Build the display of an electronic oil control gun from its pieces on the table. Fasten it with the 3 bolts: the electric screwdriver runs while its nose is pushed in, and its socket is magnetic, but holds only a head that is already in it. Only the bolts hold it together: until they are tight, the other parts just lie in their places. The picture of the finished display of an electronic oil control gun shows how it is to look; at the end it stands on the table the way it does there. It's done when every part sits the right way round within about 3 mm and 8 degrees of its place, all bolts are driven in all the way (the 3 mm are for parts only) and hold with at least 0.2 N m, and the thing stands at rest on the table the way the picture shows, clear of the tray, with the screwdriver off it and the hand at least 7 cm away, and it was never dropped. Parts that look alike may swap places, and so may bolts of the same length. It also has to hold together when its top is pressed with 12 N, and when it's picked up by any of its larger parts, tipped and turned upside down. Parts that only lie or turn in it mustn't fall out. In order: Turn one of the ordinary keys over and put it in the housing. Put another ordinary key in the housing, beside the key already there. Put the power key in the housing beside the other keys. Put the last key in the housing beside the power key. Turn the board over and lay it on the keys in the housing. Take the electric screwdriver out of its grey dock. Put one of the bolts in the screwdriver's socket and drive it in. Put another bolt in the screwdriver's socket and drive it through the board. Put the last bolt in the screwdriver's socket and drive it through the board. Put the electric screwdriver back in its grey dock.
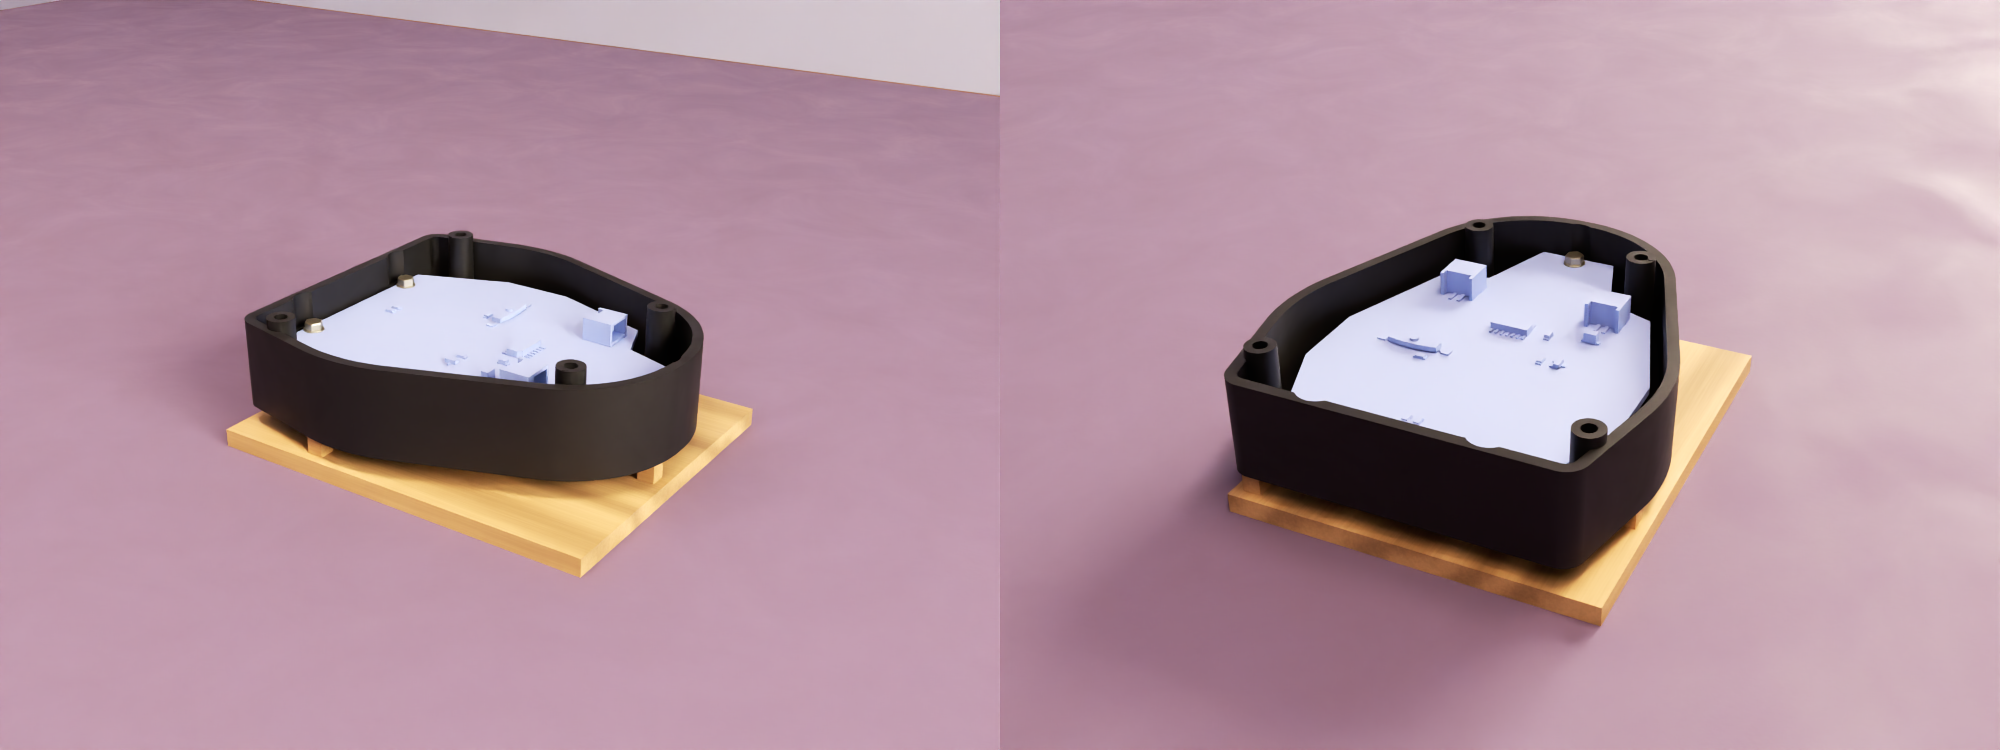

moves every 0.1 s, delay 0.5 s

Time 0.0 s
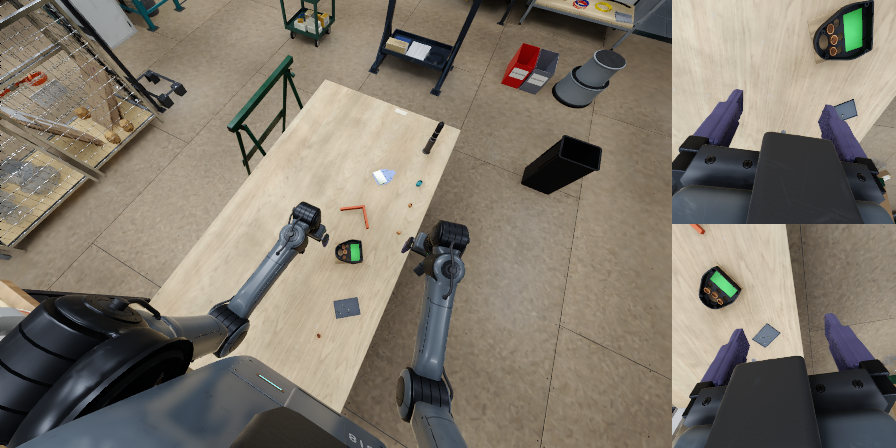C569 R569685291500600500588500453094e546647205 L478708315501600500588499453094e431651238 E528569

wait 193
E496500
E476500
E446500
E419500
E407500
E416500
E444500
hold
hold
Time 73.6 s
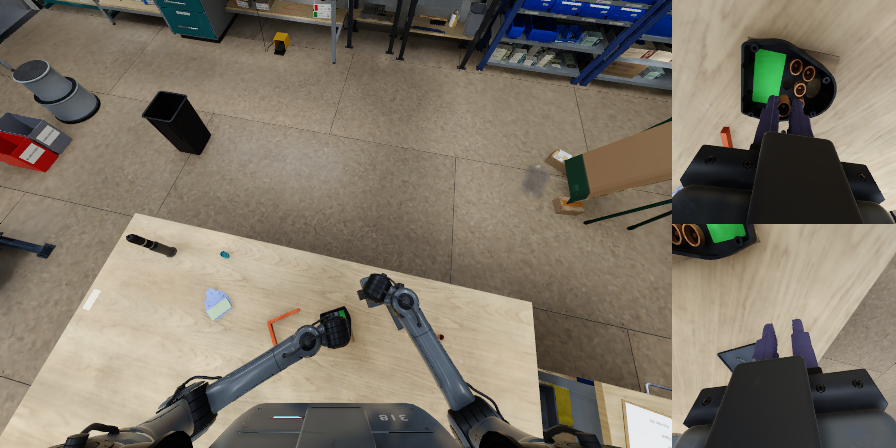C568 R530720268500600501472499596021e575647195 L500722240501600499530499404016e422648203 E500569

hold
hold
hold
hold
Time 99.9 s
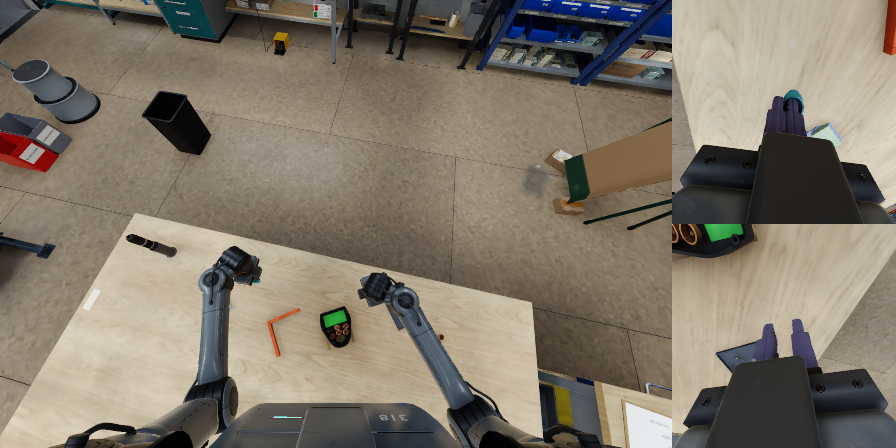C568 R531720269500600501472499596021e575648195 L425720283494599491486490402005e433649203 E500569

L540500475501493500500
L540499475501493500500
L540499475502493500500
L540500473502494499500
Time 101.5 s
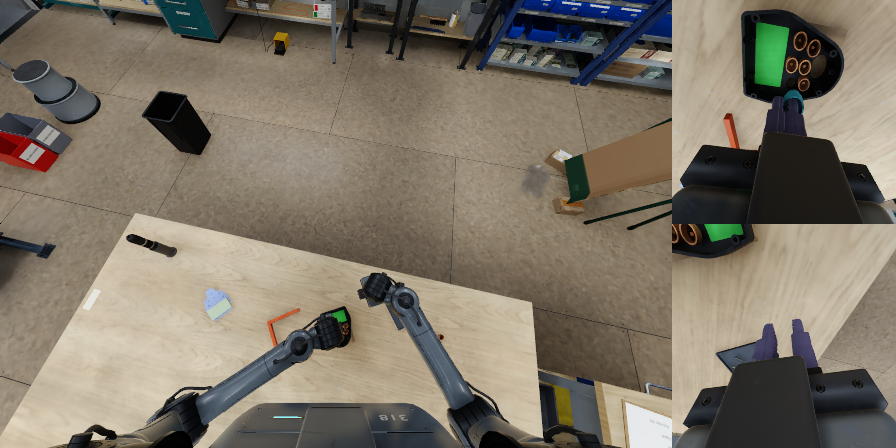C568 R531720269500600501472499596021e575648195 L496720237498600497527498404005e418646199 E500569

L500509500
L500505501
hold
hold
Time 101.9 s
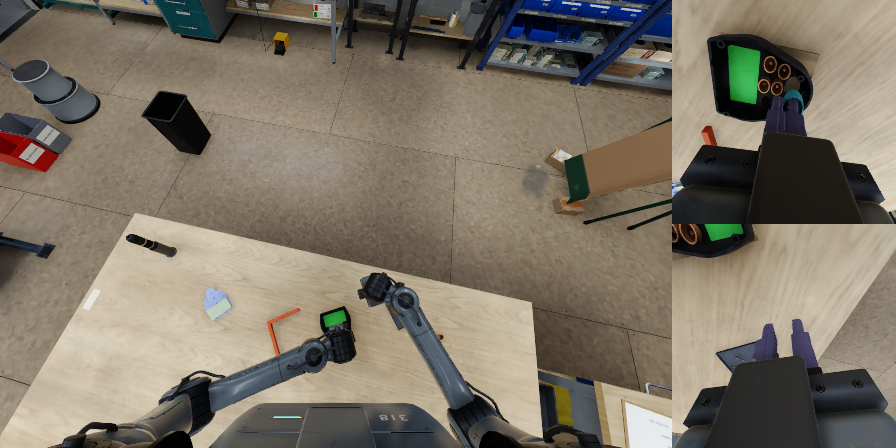C568 R531720269500600501472499596021e575647195 L504725232499600500530500405005e420648206 E500569

hold
hold
hold
hold
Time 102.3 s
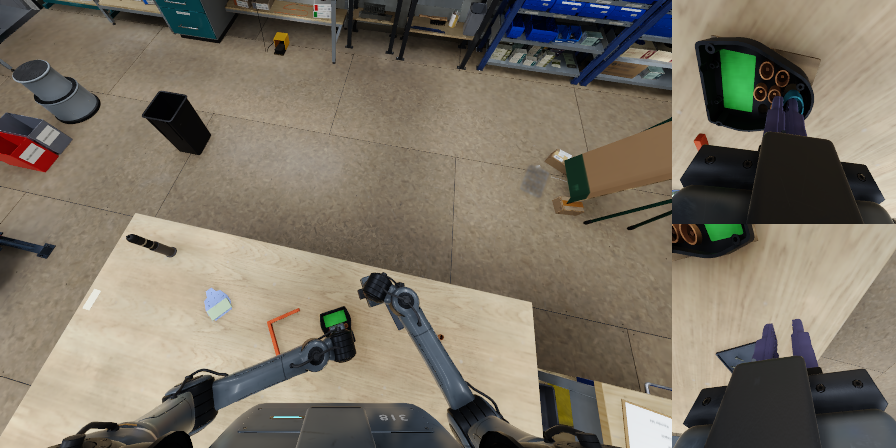C568 R531720269500600501472499596021e575648195 L504729231499600500530500405005e422648206 E500569

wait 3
L500501499
L500502499
L500504500
L500505500
L500504500
L500503500
hold
L500501500
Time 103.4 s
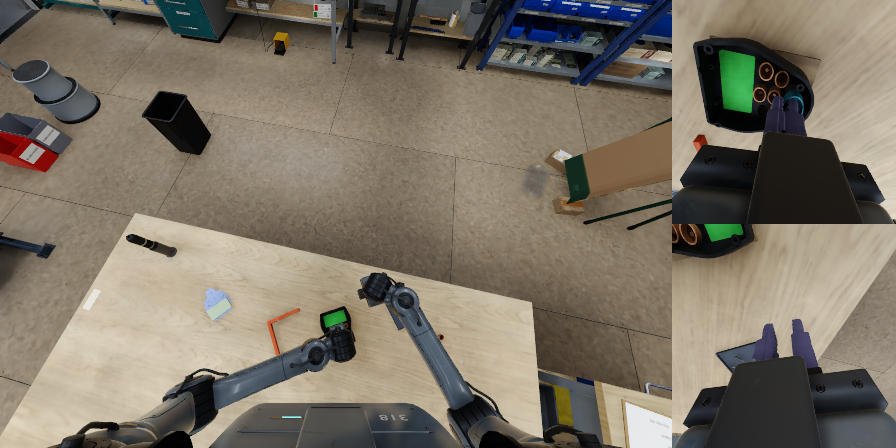C568 R531720269500600501472499596021e575648195 L504730231499600500530500405005e422648206 E500569

hold
L500501500
L500501500
L500501500
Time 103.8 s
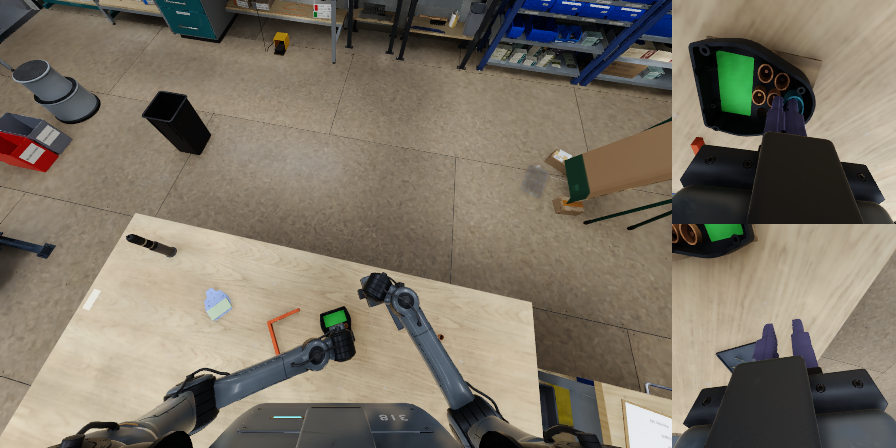C568 R531720269500600501472499596021e575648195 L504731231499600500530500405005e422648206 E500569

L500501500
L500502500
hold
L499503500
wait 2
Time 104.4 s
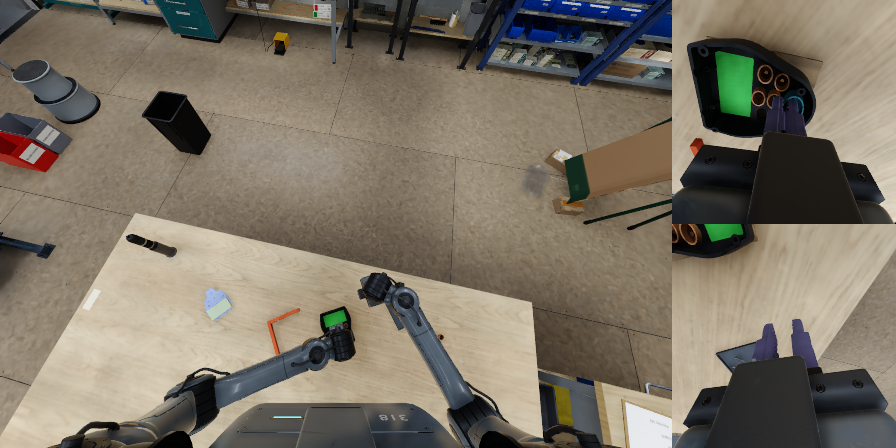C568 R531720269500600501472499596021e575647195 L504732231499600500530500405005e422648207 E500569

L500503499
hold
L501502499
hold
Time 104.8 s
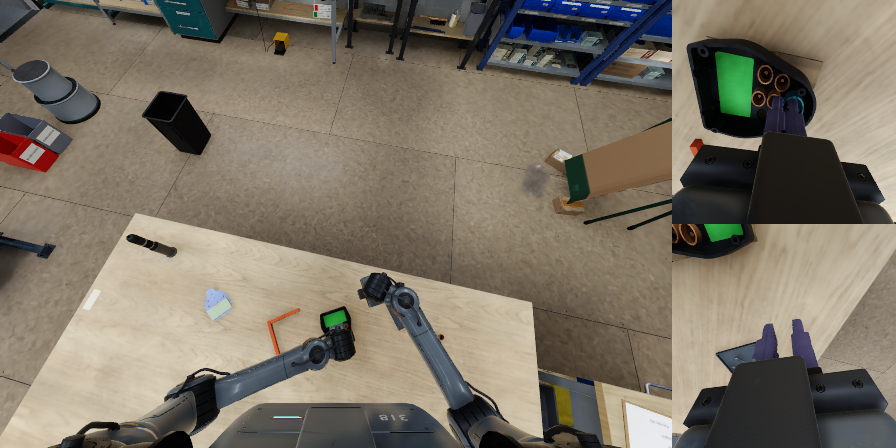C568 R531720269500600501472499596021e575648195 L504732231500600500530500405005e422648206 E500569

L501502500
hold
L501503501
L500503501
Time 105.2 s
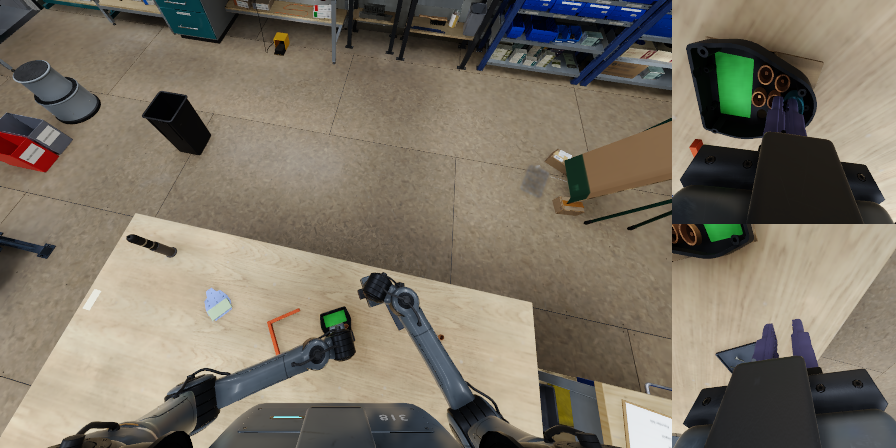C568 R531720269500600501472499596021e575648195 L504732231500600500530500405005e423648206 E500569

L500502500
hold
hold
hold
hold
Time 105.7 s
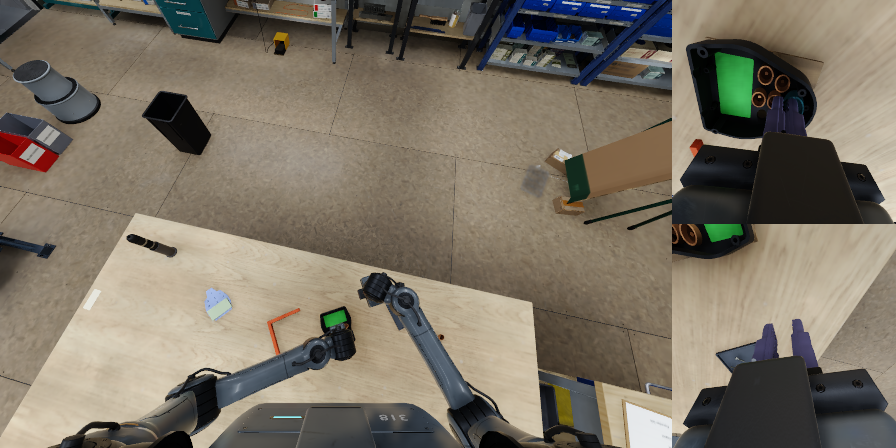C568 R531720269500600501472499596021e575647195 L504732232499600499530500405005e423648206 E500569

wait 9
L500501499
L500498499
L500496499
L500494500500500502500
L499493501499499504500
L500494501499499505500
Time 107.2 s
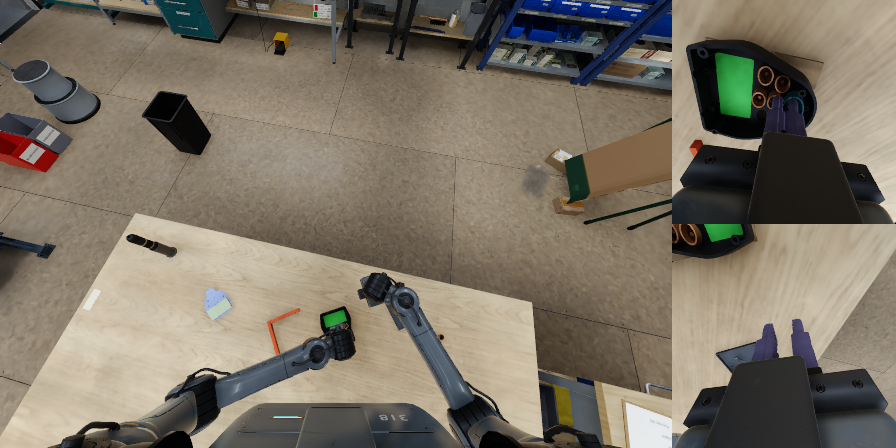C568 R531720269500600501472499596021e575648195 L504733232500600499530500405005e423648206 E500569

L500496499499499506500
L500498500499500506500
L500499500499500504500
L500500500
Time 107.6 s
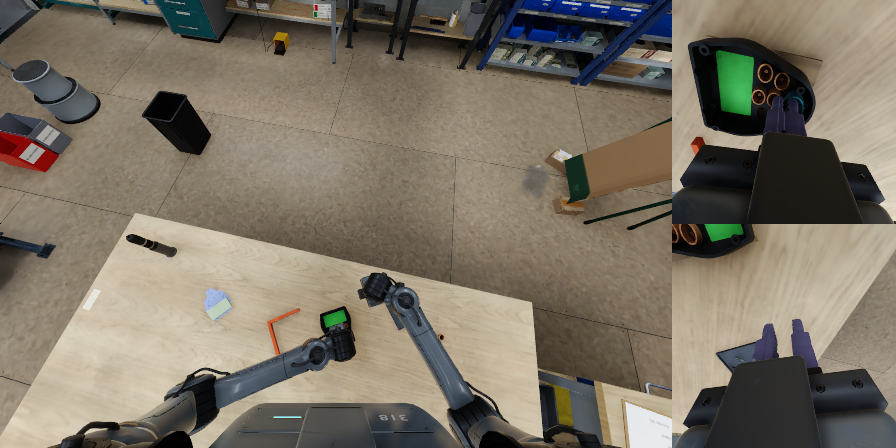C568 R531720269500600501472499596021e575647195 L504731231498600500530500405005e422648207 E500569

L500500500500499501500
L500500500
hold
hold
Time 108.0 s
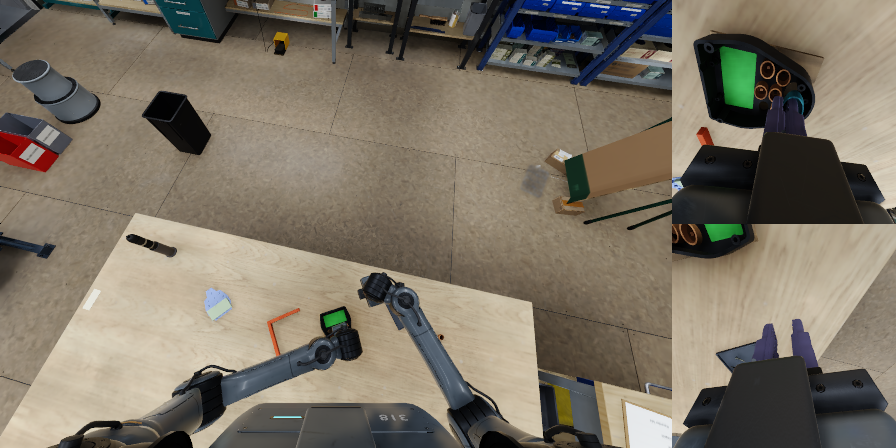C568 R531720269500600501472499596021e575648195 L504729231490599498531501405005e426649208 E500569

hold
hold
hold
L500501500
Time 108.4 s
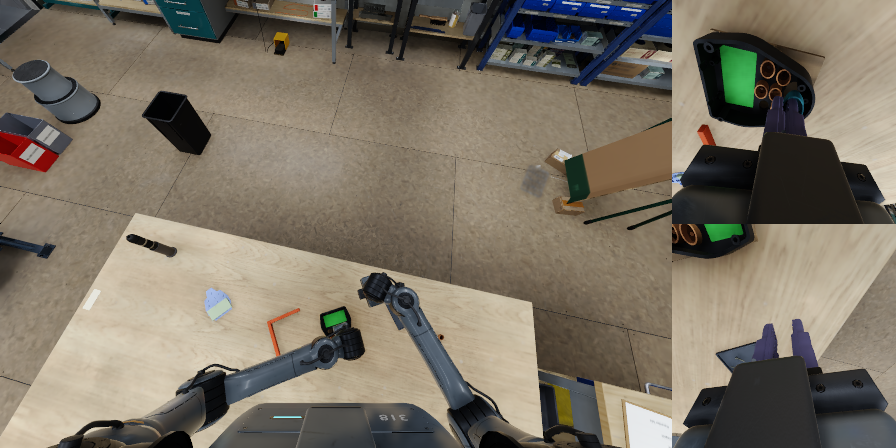C568 R531720269500600501472499596021e575648195 L504729231488599498532502405005e427649208 E500569

L500502500
L500504500
L500505500501501499500
L500504500
L500503500
L500502500
hold
L500501500
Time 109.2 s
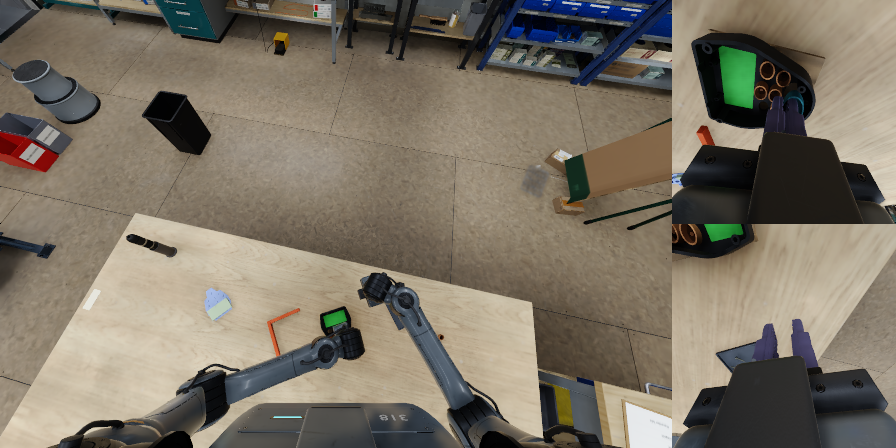C568 R531720269500600501472499596021e575648195 L504730231488599498532502405005e427649208 E500569

hold
hold
L500501500
hold
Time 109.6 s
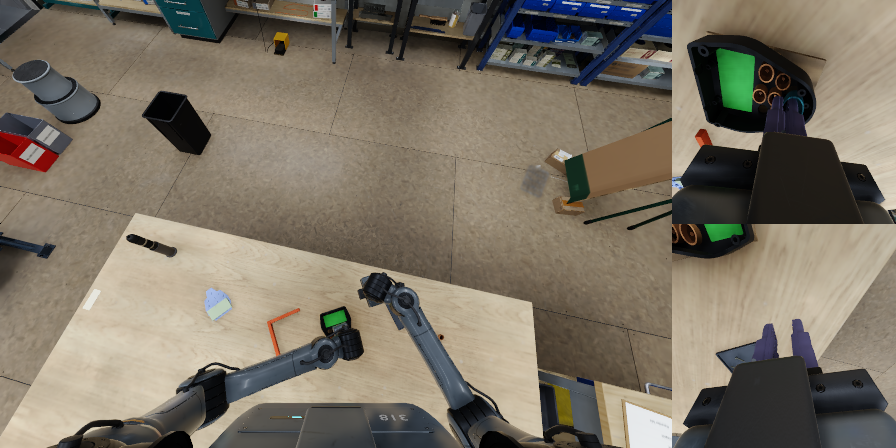C568 R531720269500600501472499596021e575648195 L504731231489599499531502405005e427649209 E500569

L500502500
hold
L501501501
hold
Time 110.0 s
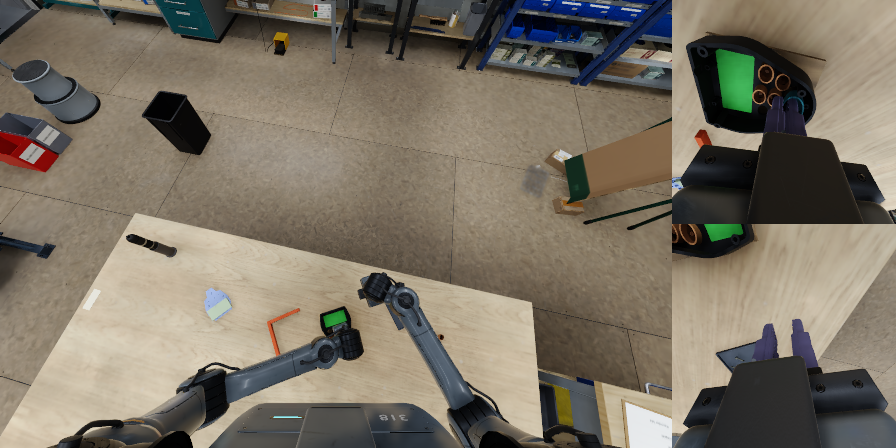C568 R531720269500600501472499596021e575648195 L504732231489599499531502405005e427649209 E500569

L500502501
L499501500
hold
L499500499
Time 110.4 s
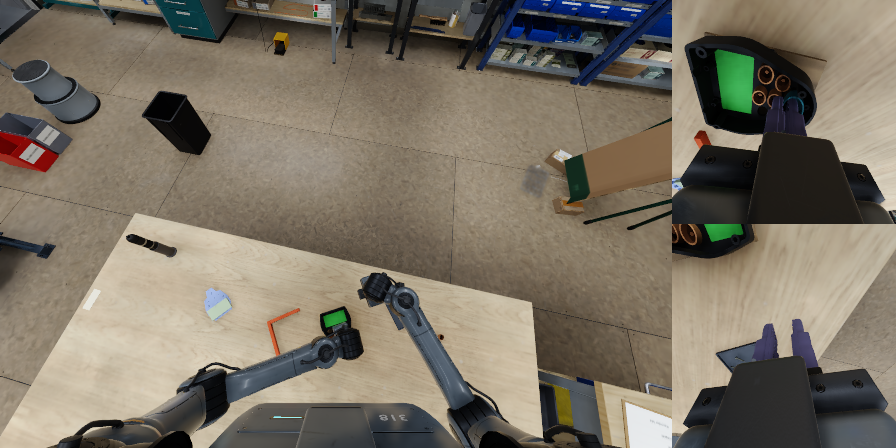C568 R531720269500600501472499596021e575647195 L504732231489599499531502405005e427649209 E500569

L500500498
hold
L501500499
L502500500
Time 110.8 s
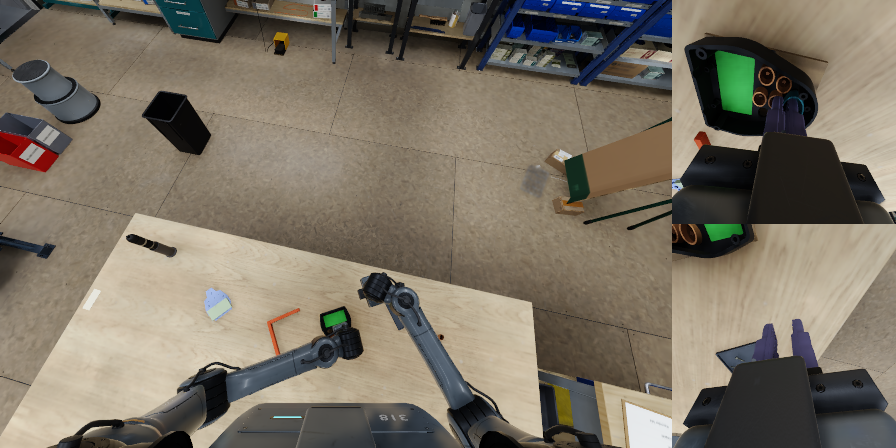C568 R531720269500600501472499596021e575647195 L504733232489599499531502405005e428649209 E500569

hold
hold
L500501500
L499501500
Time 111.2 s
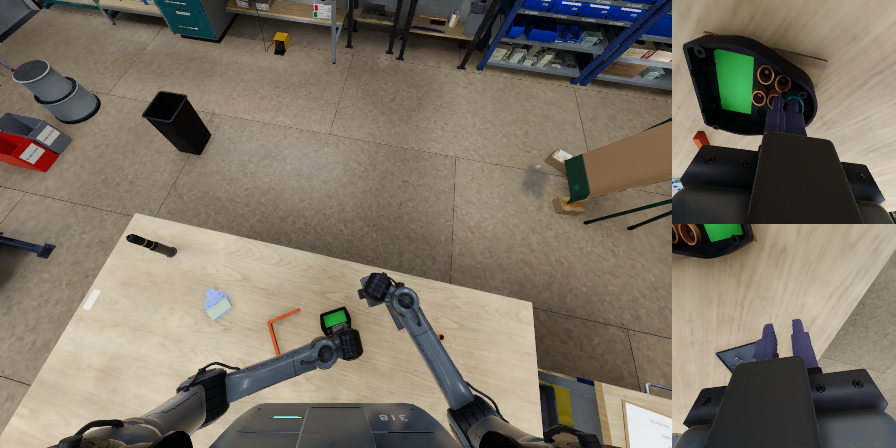C568 R531720269500600501472499596021e575648195 L504733231489599499531502405005e427649209 E500569

hold
hold
hold
hold
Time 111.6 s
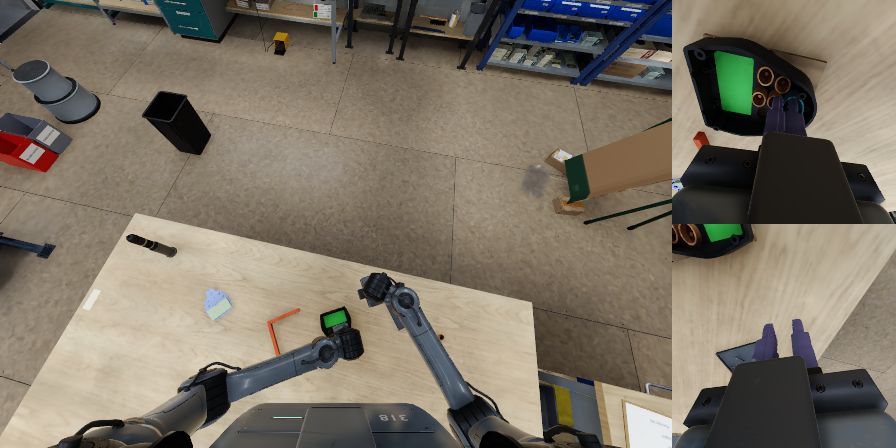C568 R531720269500600501472499596021e575648195 L504733231489599499531502405005e428649209 E500569

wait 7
L500501500
hold
L500501500
hold
L500501500500500500514
L500501500500500500506
hold
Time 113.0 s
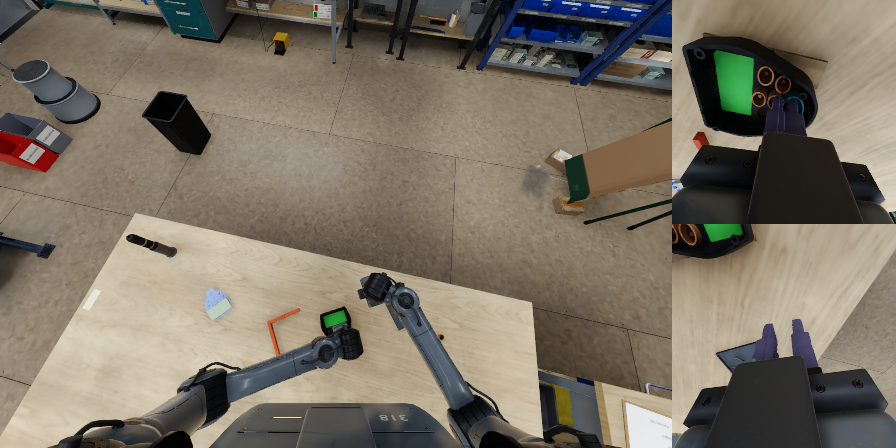C568 R531720269500600501472499596021e575648195 L504733231489599499531502405005e428649209 E500569

hold
hold
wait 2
L500499500
L500496500
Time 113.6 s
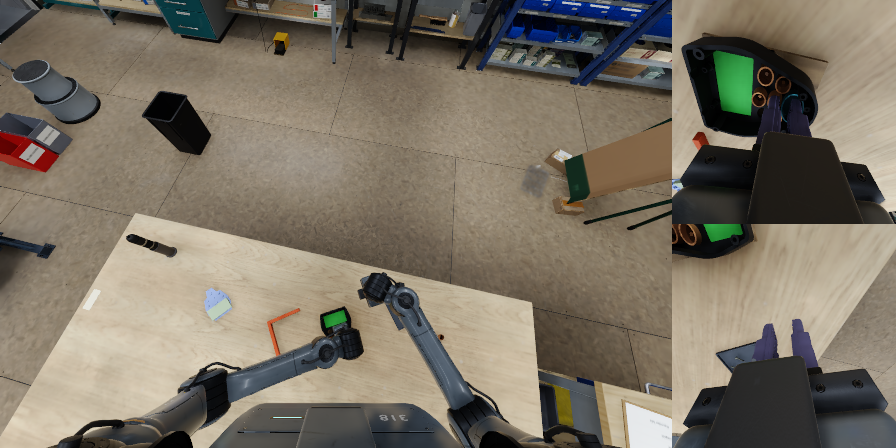C568 R531720269500600501472499596021e575648195 L504733231489599499531502405019e428649209 E500569

L500491500
L500486499
L500484499
L500484500
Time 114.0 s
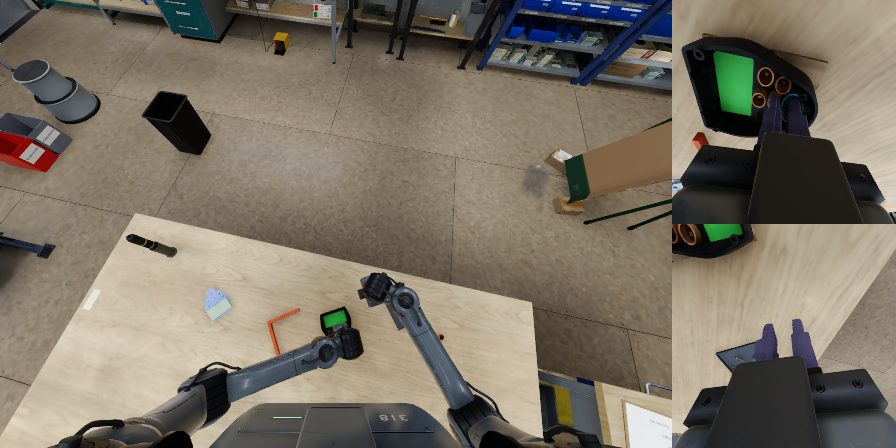C568 R531720269500600501472499596021e575648195 L504733231489599499531502405011e428649209 E500569

L500487501
L500491501
L500495500
hold
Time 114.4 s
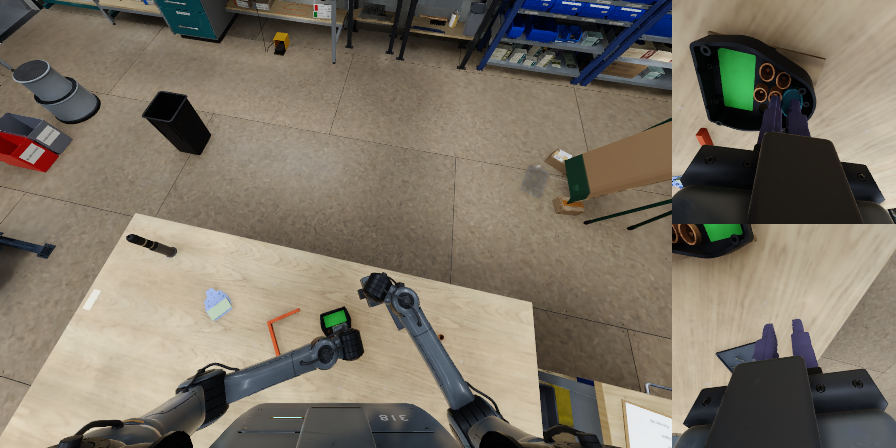C568 R531720269500600501472499596021e575648195 L504730231489599499531502405011e427649209 E500569

hold
hold
hold
hold
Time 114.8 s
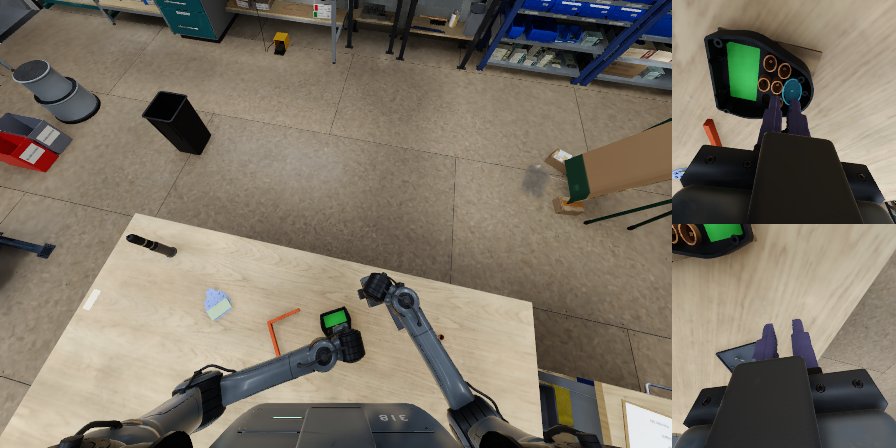C568 R531720269500600501472499596021e575648195 L504724231489599499531502405011e425649208 E500569

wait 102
L500501500499499500500
L500503500
L501506501498498501500
L501509501496496502500
L502511501495496502500
L501511500496497502500
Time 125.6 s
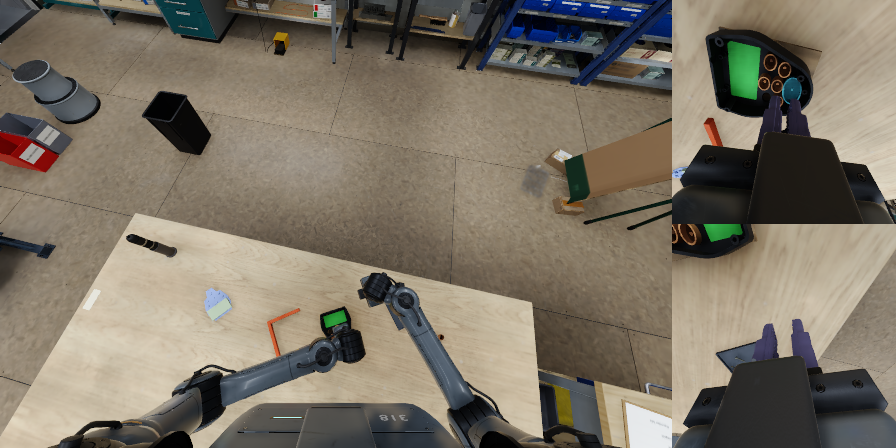C568 R531720269500600501472499596021e575648195 L504723231489599499531502405011e425649208 E500569

L500509500497498502500
L500507500498499501500
L500505500
L500503500
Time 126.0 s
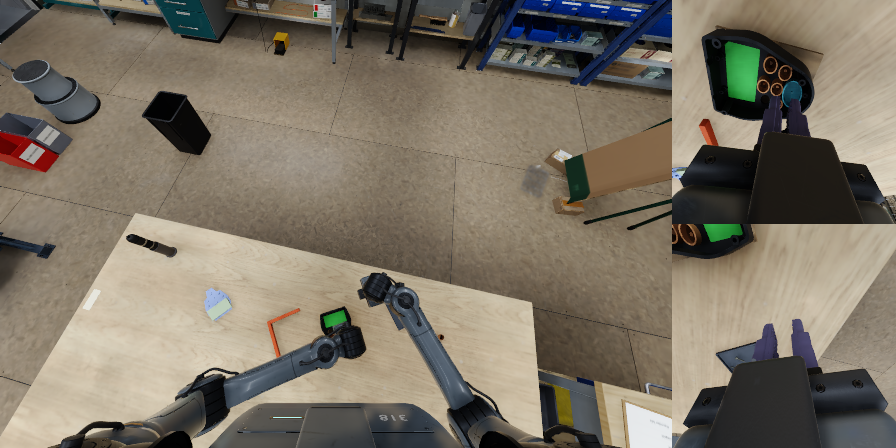C568 R531720269500600501472499596021e575648195 L504726232487599494535499406011e429649206 E500569

hold
hold
L500500500
hold
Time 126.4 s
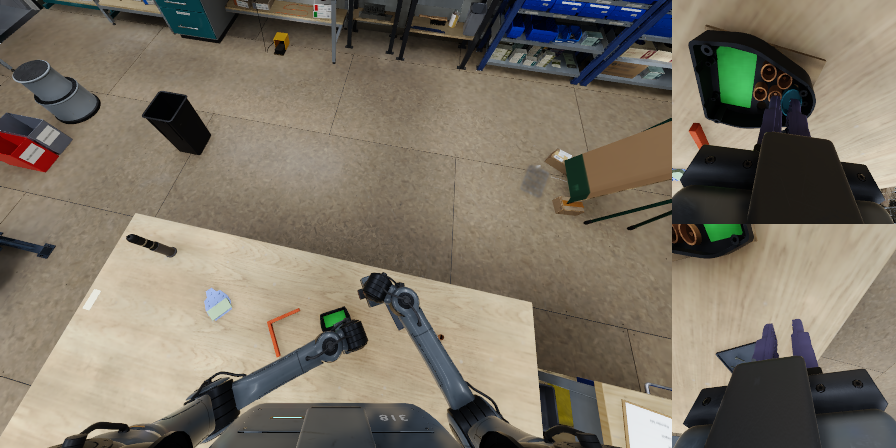C568 R531720269500600501472499596021e575648195 L504730232485598489538495408011e433649204 E500569

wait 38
L500501500
hold
L500502500
L499503500
L499503500
L499503500
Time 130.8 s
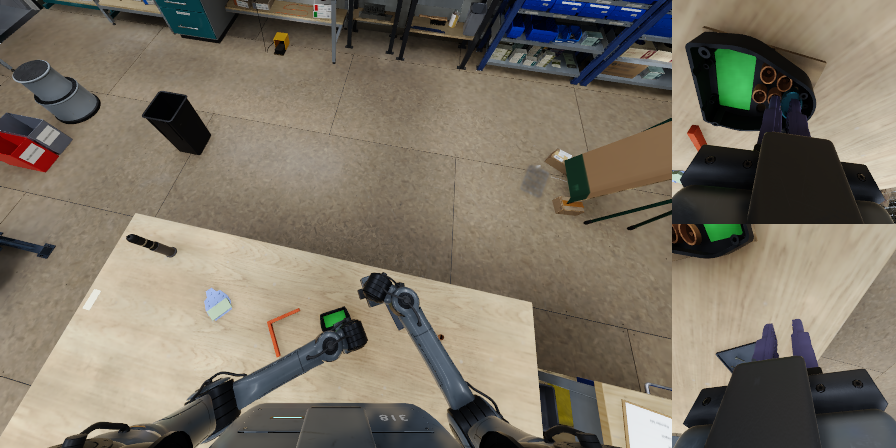C568 R531720269500600501472499596021e575648195 L504731232485598489538495408011e433649204 E500569

L500502499
L500501499
L500501500
hold
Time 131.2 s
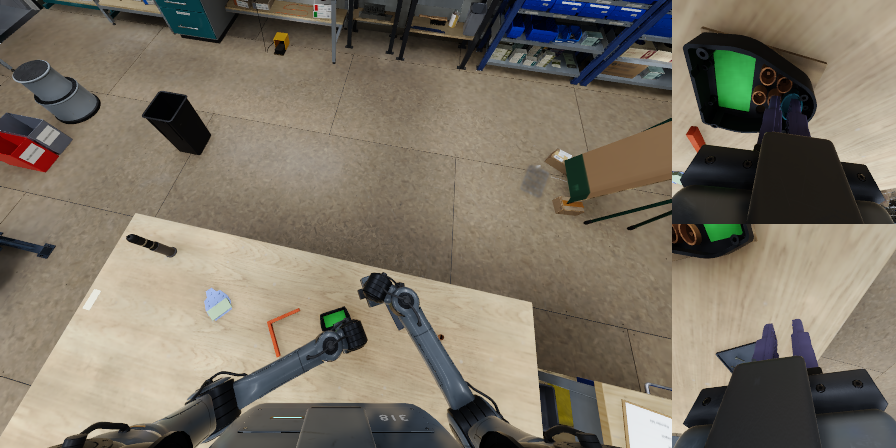C568 R531720269500600501472499596021e575648195 L504732232485598489538495408011e433649204 E500569

hold
hold
hold
hold
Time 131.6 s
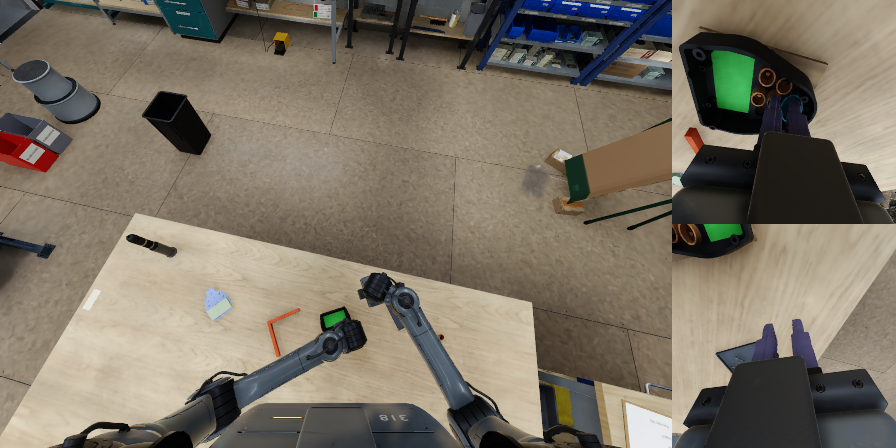C568 R531720269500600501472499596021e575648195 L504733231485598489538495408011e433649204 E500569

hold
hold
hold
hold
hold
L500500500500500500489
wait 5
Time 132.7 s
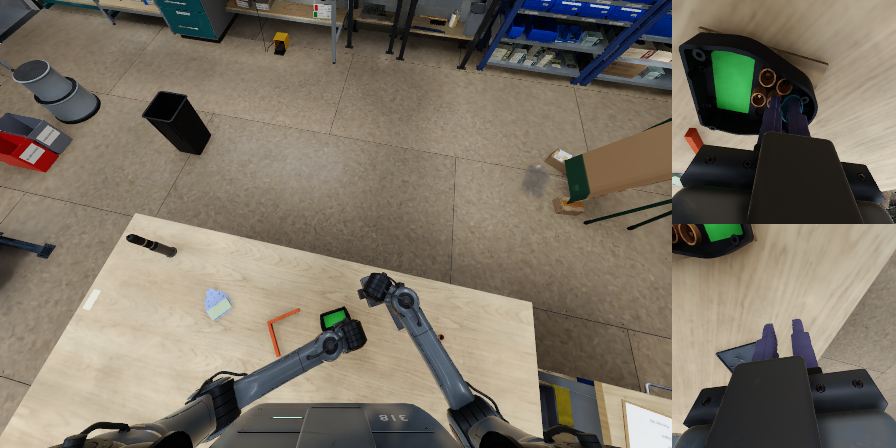C568 R531720269500600501472499596021e575648195 L504733231485598489538495408011e434649204 E500569

hold
L499499500
hold
L500499500
L500499500
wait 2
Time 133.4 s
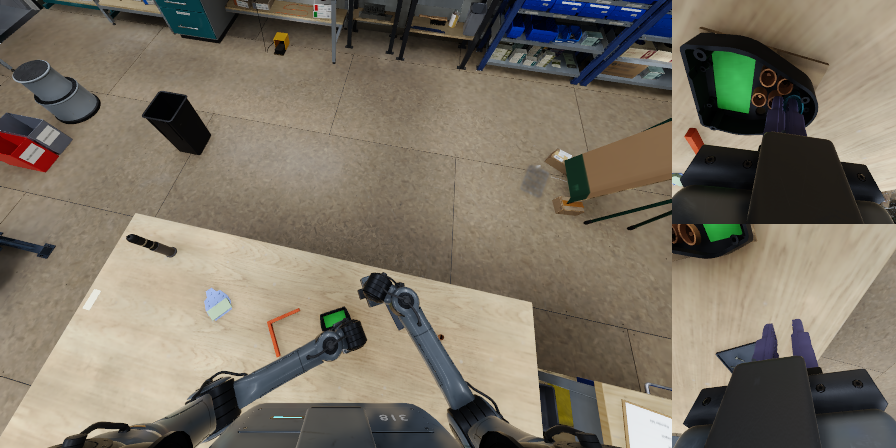C568 R531720269500600501472499596021e575648195 L504733231485598489538495408005e433649204 E500569

hold
hold
hold
hold
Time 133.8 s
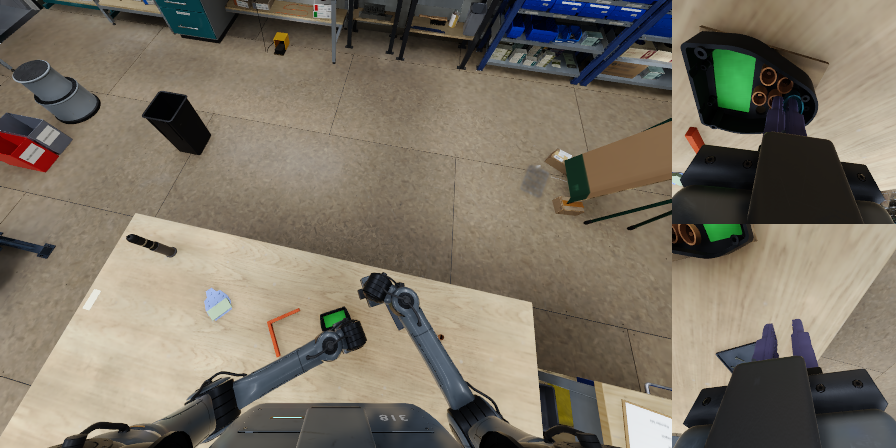C568 R531720269500600501472499596021e575648195 L504733231485598489538495408005e433649204 E500569

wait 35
L500500500501500500500
L501500500502501499500
L501500500502503499500
L500499500502504498500
L500499499503504498500
L500500499503503498500
L501500500503502497500
L501500500503502496500
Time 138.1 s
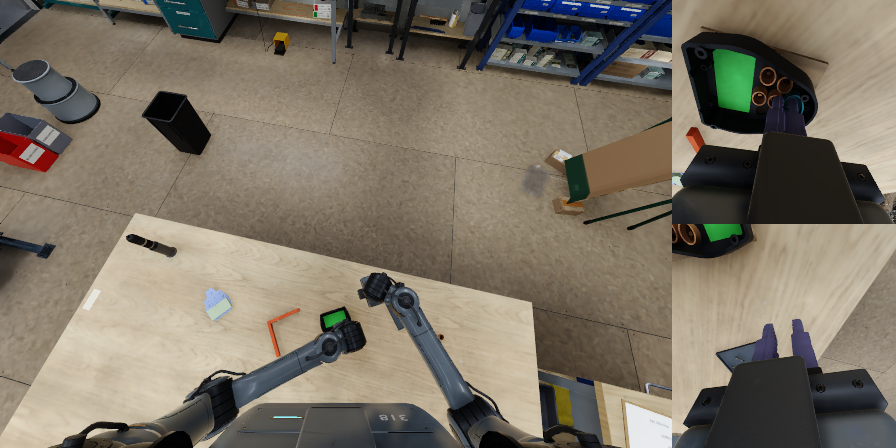C568 R531720269500600501472499596021e575648195 L504733231486599491536497407005e432649205 E500569

L500500500502502496500
L501500500502501496500
L501500500502501497500
L500500501501501498500
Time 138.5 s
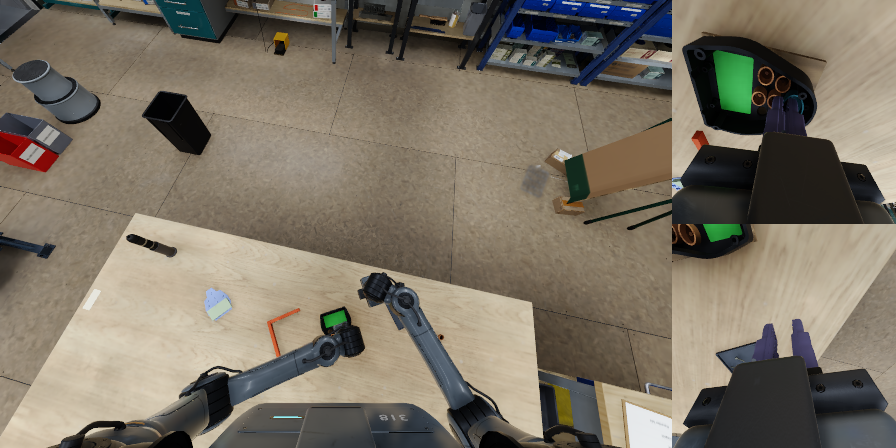C568 R531720269500600501472499596021e575648195 L504732231489599496531500405005e429649207 E500569

L501500501501500498500
L501500500
hold
hold
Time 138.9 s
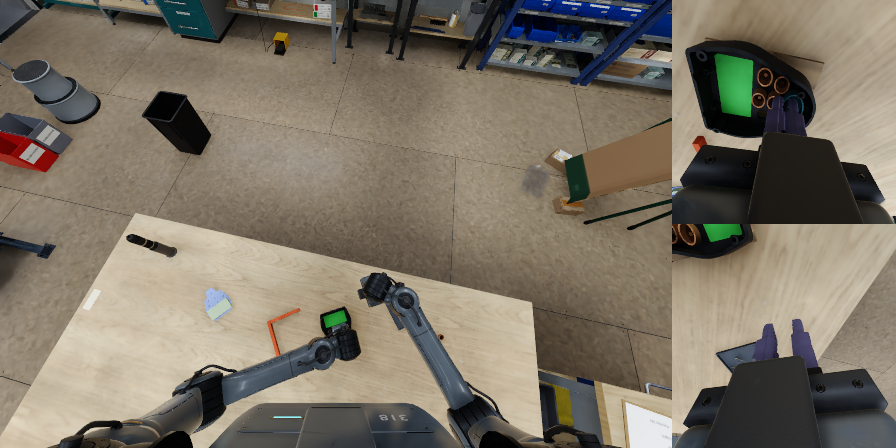C568 R531720269500600501472499596021e575648195 L505732231494600500529501404005e426649208 E500569

hold
hold
hold
hold
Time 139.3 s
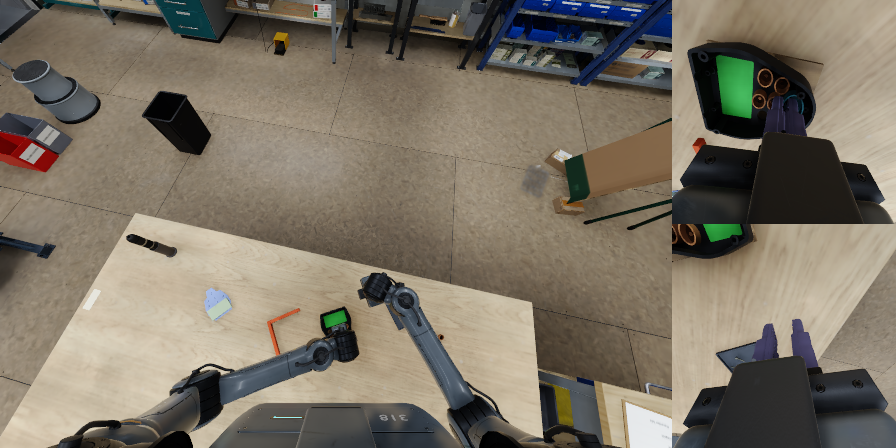C568 R531720269500600501472499596021e575648195 L505732231496600501529502404005e424648209 E500569

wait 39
L499500500500500499500
L499500499501500498500
L499501499501500497500
L500501500501500496500e494499496
L500500500501500496500
L500500500502500496500
L499501500
L500501500501500498500
L500502500
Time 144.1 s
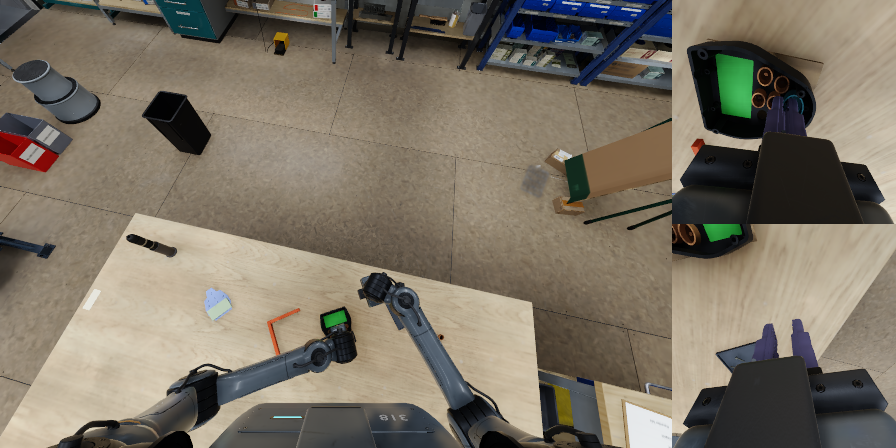C568 R531720269500600501472499596021e575648195 L504733231499600502529502404005e422648209 E500569

L500502500500500499500
hold
hold
hold
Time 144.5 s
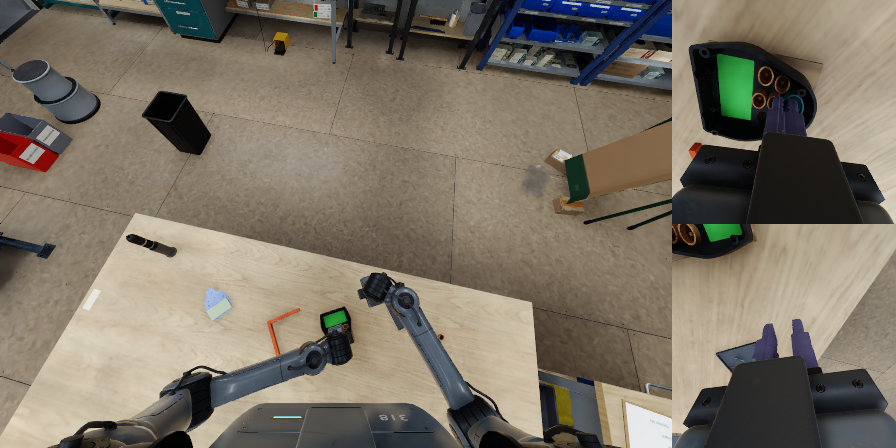C568 R531720269500600501472499596021e575647195 L504733231504600504529502404005e419647208 E500569

hold
hold
hold
hold
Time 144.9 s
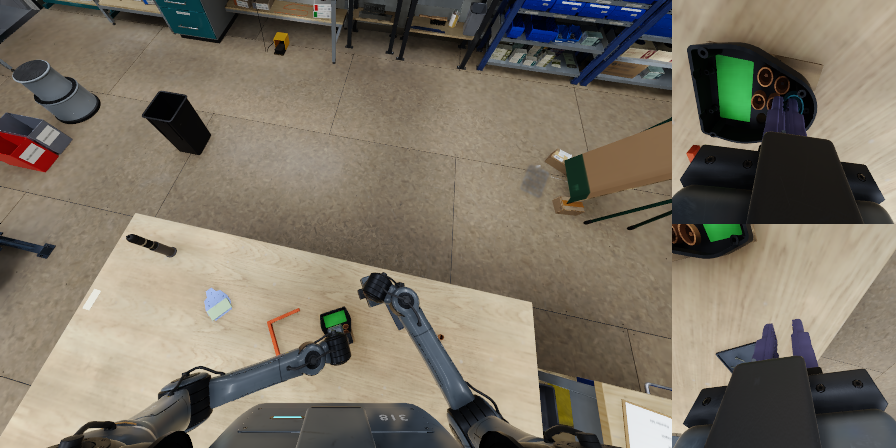C568 R531720269500600501472499596021e575647195 L504733231506600504529502404005e419647208 E500569

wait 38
L500500500500500500514
L500500500500500500506
hold
hold
hold
hold
L500499500
L500495500
L500489500
L500482500
L499479500
L500483500
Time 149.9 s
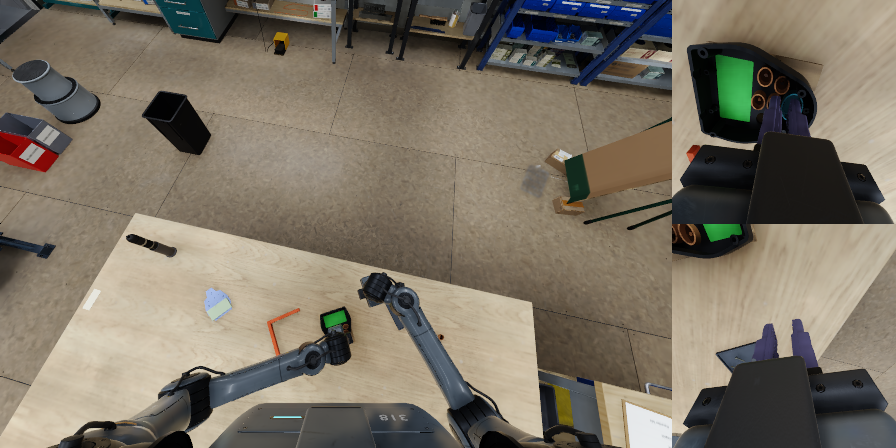C568 R531720269500600501472499596021e575647195 L504733231506600504529502404011e419647208 E500569

L501490500
L500496500
hold
hold
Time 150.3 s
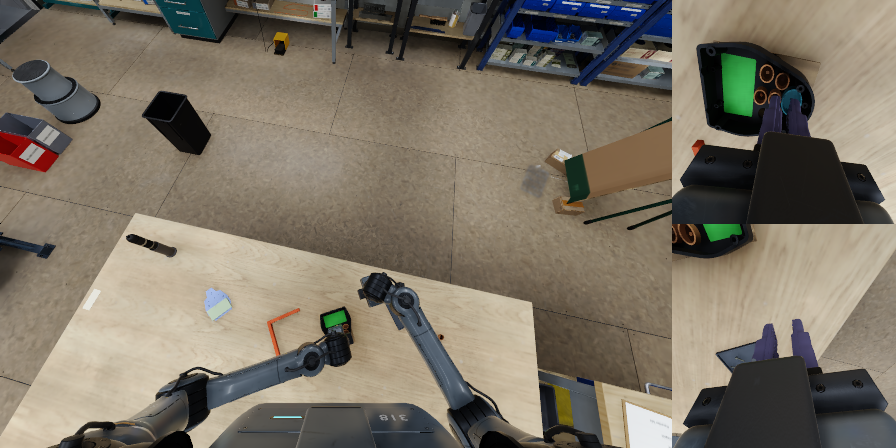C568 R531720269500600501472499596021e575647195 L504728231506600504529502404011e417647207 E500569

hold
hold
hold
hold
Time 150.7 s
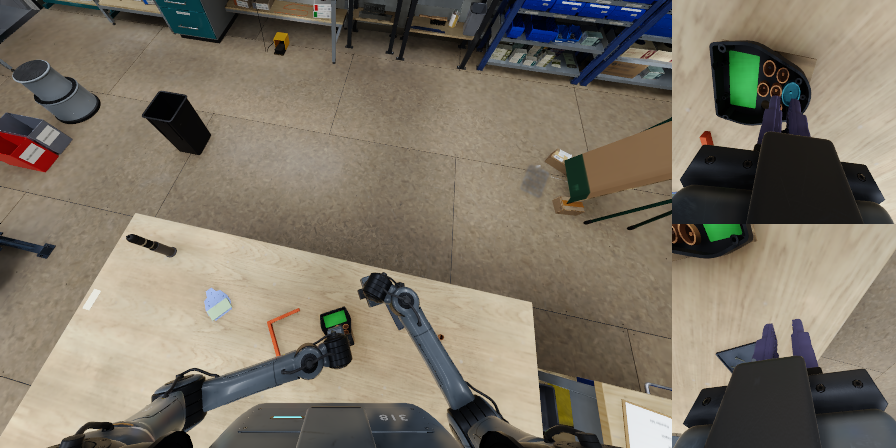C568 R531720269500600501472499596021e575647195 L504723231506600504529502404011e416647207 E500569

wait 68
R501500500
R504500498500499500500
R509500494501497499505
R518500489502493498500
R527500486502490498500
R534500482501488498500
R538500479502486497500e535484481
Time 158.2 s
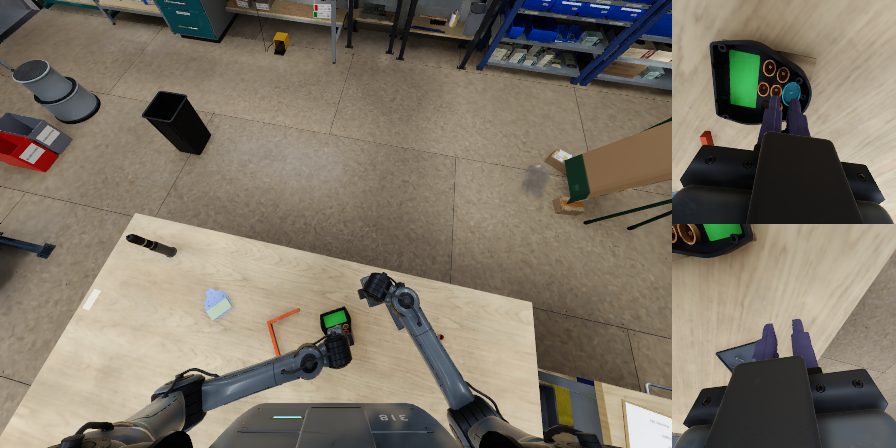C568 R531720269500600501471499596021e575647195 L504723231506600504529502404011e416647207 E500569

R540500476502484497500
R542501475501484497500
R541501476500484498500
R540501477499484499500
